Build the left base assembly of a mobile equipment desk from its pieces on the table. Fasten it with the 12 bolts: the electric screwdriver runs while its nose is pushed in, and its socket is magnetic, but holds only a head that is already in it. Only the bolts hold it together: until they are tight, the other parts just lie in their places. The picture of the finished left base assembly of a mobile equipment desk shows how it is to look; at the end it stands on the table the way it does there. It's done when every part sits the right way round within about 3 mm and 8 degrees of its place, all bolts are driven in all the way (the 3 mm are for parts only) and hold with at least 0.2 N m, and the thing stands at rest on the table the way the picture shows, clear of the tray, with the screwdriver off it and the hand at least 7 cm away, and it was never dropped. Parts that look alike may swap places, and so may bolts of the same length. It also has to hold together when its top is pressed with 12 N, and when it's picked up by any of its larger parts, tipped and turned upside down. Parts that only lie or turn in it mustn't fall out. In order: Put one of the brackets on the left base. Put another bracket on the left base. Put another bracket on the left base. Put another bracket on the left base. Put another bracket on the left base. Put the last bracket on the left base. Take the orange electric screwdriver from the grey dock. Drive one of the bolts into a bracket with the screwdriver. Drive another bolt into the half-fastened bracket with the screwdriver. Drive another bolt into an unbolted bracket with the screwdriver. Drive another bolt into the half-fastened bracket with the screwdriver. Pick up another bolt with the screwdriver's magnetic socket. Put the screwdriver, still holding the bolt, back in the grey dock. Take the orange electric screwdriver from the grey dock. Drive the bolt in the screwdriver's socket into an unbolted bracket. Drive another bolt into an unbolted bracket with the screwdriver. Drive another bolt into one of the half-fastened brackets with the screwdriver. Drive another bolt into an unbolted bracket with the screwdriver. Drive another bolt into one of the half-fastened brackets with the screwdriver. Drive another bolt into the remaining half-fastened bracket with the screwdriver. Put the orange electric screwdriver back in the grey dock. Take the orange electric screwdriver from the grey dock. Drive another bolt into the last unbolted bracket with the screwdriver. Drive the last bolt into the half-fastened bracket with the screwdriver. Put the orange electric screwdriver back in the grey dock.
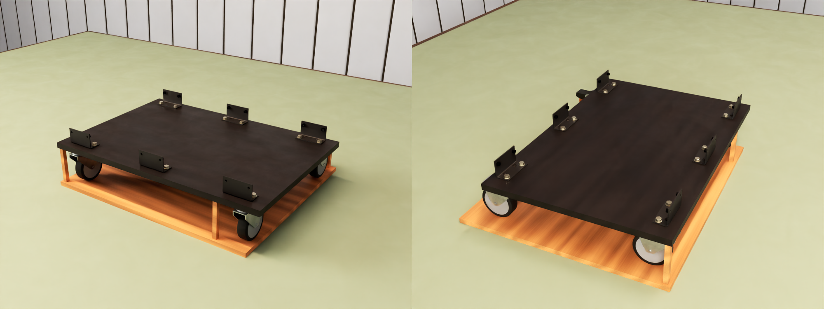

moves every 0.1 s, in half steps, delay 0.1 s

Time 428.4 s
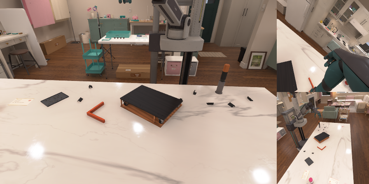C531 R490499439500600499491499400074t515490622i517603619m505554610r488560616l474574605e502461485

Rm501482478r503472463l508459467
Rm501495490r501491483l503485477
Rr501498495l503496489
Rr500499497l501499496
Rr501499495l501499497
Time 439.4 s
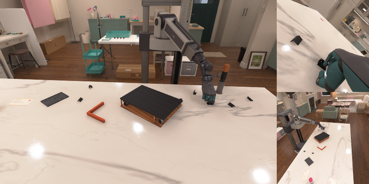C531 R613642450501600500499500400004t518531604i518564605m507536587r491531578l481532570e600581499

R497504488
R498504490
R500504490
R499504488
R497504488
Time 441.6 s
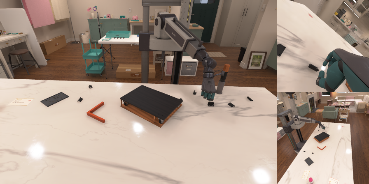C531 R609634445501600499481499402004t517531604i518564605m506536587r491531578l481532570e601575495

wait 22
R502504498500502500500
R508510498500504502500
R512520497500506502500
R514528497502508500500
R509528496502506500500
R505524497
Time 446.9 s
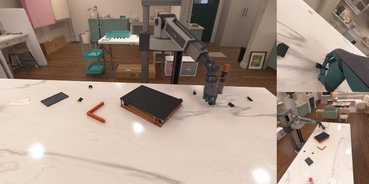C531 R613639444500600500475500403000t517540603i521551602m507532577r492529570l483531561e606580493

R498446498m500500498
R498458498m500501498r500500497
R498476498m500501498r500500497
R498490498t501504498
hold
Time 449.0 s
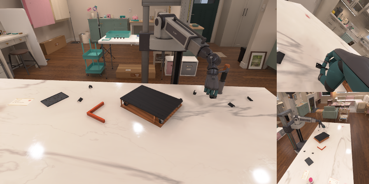C531 R611627444500600499474499403000t518540604i521551602m507533573r492529566l483530559e605570494

R419468494486530501500
R408464494484530502500
R400466494486530503500t501504498
R398472493487530505500
R398478493487530507500
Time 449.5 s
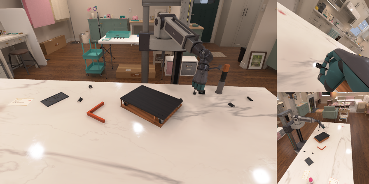C531 R590619442498599487451488414000t519540604i521551602m507533573r492529566l483530559e593565497

R399482496485530507500
R407488499485532507500
R416498499487532507500
R433506495490526509500
R450510495492520508500
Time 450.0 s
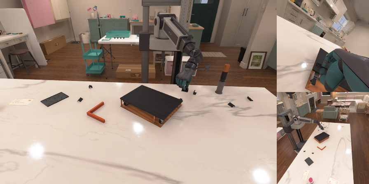C531 R564614441488597477430476433000t518540604i521551602m507533573r492529566l483530559e581566497

R470508495495514505500
R485506497
hold
hold
hold
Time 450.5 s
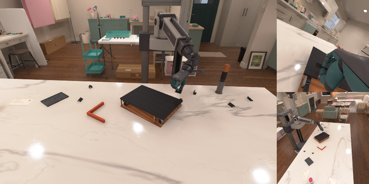C531 R557616440482595475424470442000t518540604i521551602m507533573r492529566l483530559e579569495

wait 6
Rt501503499
R498506498i499497498m500500501r499501499
R499514496500498500500t500502499i499498498m500500502r499501500l500501502
R501524494i500498499m500500504r500501501l500501504
R500532492502496502500t500502499i500499499m500501504r500500502l500501504
R499532494m500501504r500500503l500500504
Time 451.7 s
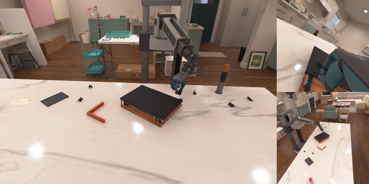C531 R557619440482595475425470441000t518539604i520552602m507533575r492530568l483531560e580571494

R498526498500498500500m500501504l500500504
R498518498t500501499r500500502
R498510498m500501503l501500503
Rr500501501
R498504500
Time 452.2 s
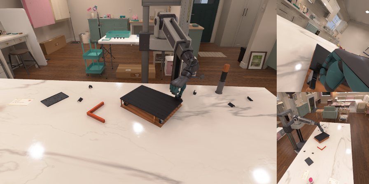C531 R557625439482595475426470440000t518539604i520552602m507534580r492530572l483531564e579577494

R496504501m500500501r499500500l500501502
R496504499r499500500
R496502499
R496502499
R495502497m500500501
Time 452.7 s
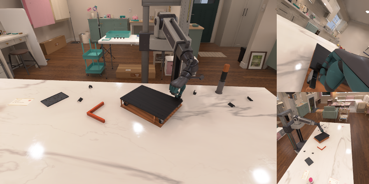C531 R557626439482595475426470440000t518539604i520552602m507534582r491530574l482531566e579577494

R499500494
R501498494502500498500
R501500496505500495500
R497500497510500491500
R493500497516500488500
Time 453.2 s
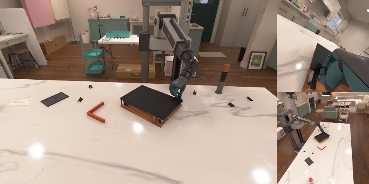C531 R557626438483596477426472439000t518539604i520552602m507534582r491530574l482532566e579577492

R493498497519500485500
R495500497521500483500
R497500497521500483500
R499500496519500483500
R497500497515500486500
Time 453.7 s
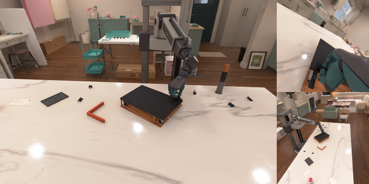C531 R556626439496600493423493436000t518539604i520552602m507534582r491530574l482532566e574570486

R497498497510500491500
Ri500499500
R498500500502500498500
hold
hold
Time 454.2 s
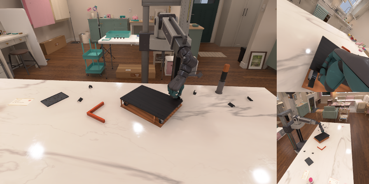C531 R557626439503600501423503436000t518539604i520552603m507534582r491530574l482532566e571568482

R498500498
hold
Rt500501500i500499500r500500499
Rt500499500i500501500r500500499
Rr500499500
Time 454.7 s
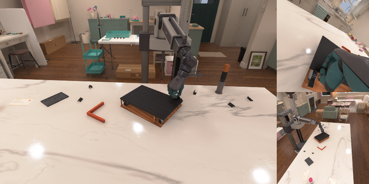C531 R556626439504600501423504436000t518539604i520552603m507534582r491530574l482532566e571568482

Rt500499500i500501500r499500500
Rt500498500i500501501r500500499
Rt500496501i499503501r500500499
Rt500493500i498509502m500501501r500500501l500500501
Rt500494501m500501503r500501502l500500502
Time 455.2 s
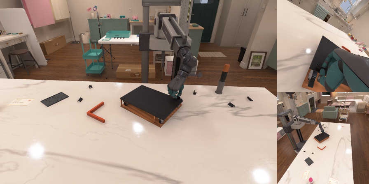C531 R556626439504600501423504436000t518536604i520554604m507534582r491530574l482532567e571568482

Rt500498500m499501503r500501503l500501502
Ri500502500m499501503l500501503
Rt500502499
Rr500500501
R498494498l500500501
R498488498
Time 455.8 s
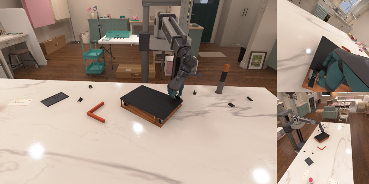C531 R556626439504600501423504436002t518532604i518562605m506536586r491531578l482532570e571568482

R495480495
R490474490503500497500
R480476482510500490500
R469482474518500480500
R461484464522500472500
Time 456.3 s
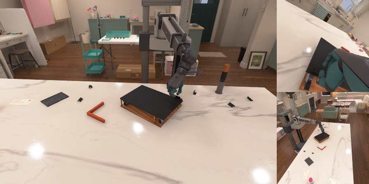C531 R554621437507600505423508437001t518533604i519562605m506536586r491531578l482532570e567563479

R456486461522500470500
R459488466521500475500
R469490474516500480500
R480496484509500488500
R490500494505500495500
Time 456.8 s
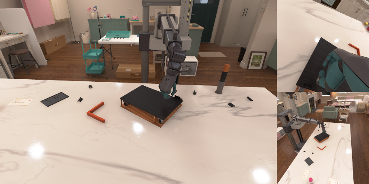C531 R545617429530593523429538441001t518533604i519562605m506536586r491531578l482532570e549556461

hold
R498500498
hold
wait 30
R498500500t500499500i500501500
R485496506
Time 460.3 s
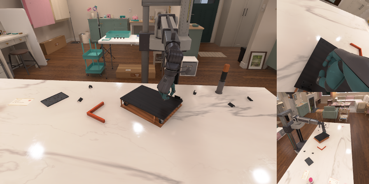C531 R544617428532591525429540442001t518533604i519562605m506536586r491531578l482532570e547556459

R468492513
R445488529499502504500t500497500i499503500
R426488544496504509500t500499500i500502500
R413492551496504511500t500496500i499504500
R407496550498502511500t500499500i500501500
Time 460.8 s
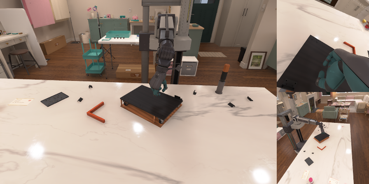C531 R530615436528593523427536442005t518530604i518565605m506536587r491531578l482532570e540554466

R407500550498502511500t499496500i499504500
R407502552498502509500t500499500i500502500
R408506554498502509500t499496500i499504500
R407508552498502509500t500498500i500501500
R407510550500502508500t499496500i499504500
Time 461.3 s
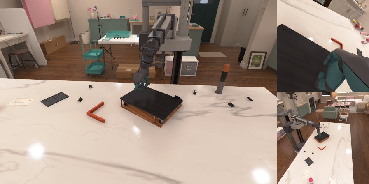C531 R505615450521596520423529443012t517526604i517569605m506536587r491531578l482532570e523555480

R403512553500502508500t500499500i500502500
R405514552498504509500t499497501i499504500
R409512550498504509500t500498500i500501500
R409512550500502508500t500497501i499503500
R409514551500502508500i500501500
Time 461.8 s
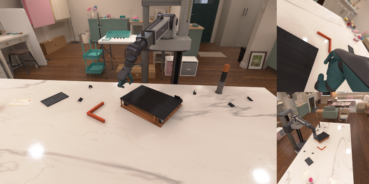C531 R479618464515597518420523445017t517523604i517573605m506536587r491531578l482532570e505558493

R409514551500502508500t499497501i499503500
R407514552498502509500t500499500i500501500
R405514550498502509500t500497501i500503500
R407514550500502508500t500499501i500501500
R407514550500502508500t500498501i500502500
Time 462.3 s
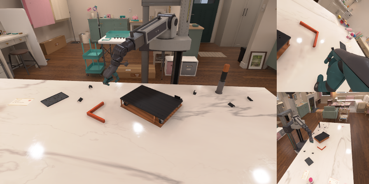C531 R453622478509598516418517446022t517520606i517576605m506536587r491531578l482532570e487561505

R407512550498502509500
R408512548498502509500
R406514548498504509500
R408516548498504511500
R413518549498504511500
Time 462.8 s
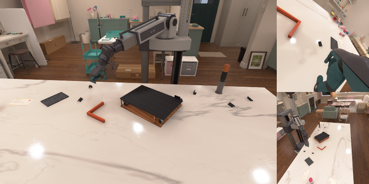C531 R427625492503599514415510448024t517518606i517578605m506536587r491531578l482532570e468566517

R424522544500502510500
R433524538500502510500
R447522528498502511500
R462518521
R474514514501502504500
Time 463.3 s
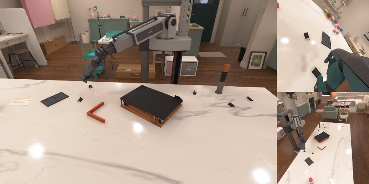C531 R408632504495599513414502449024t517518606i517578605m506536587r491531578l482532570e453573527

R487508507500502502500
R495502503
hold
hold
hold
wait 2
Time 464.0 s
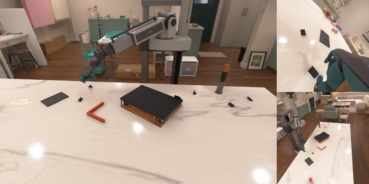C531 R406633505494599513413501450024t517518606i517578605m506536587r491531578l482532570e452574528

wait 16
R502502498
R503514493
R506528488500502500500
R509538486
R511540485500502500500
R508534488
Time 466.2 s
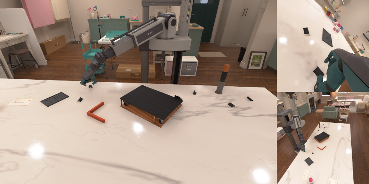C531 R407639503494599513413501451024t517518606i517578605m506536587r491531578l482532570e452579526

R503524495
R498514498
R491506496
R488504494i499501501
R487502495i499503501
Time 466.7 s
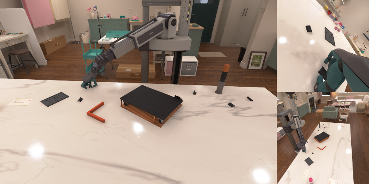C531 R407643502494599513413501451023t516518606i517576604m506536586r491531578l482532570e452584524

R487500495
R488496494i499504501
R490492494i499503501
R491490496i500501500
R491490496i500499500
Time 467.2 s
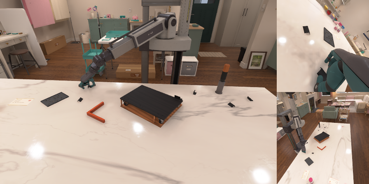C531 R403642501494599513413501451025t517518606i516580605m506536586r491531578l482532570e449583523

R493490495
R492490494
R492490494i500499500
R490492494
R490492494
